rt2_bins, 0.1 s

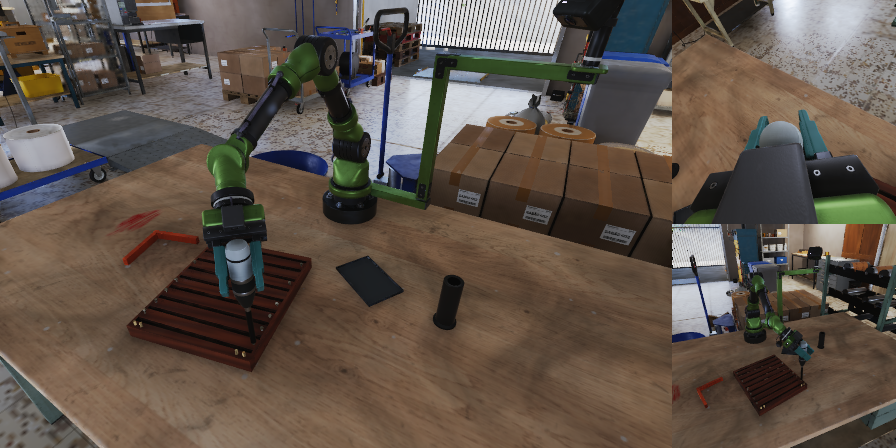R 586 127 205, 58 57 -58, 71 -71 0, 41. Camera 871 459 586, -72 -42 -54, -51 86 1

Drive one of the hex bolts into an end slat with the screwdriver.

0 129 128 128 128 128 128 169
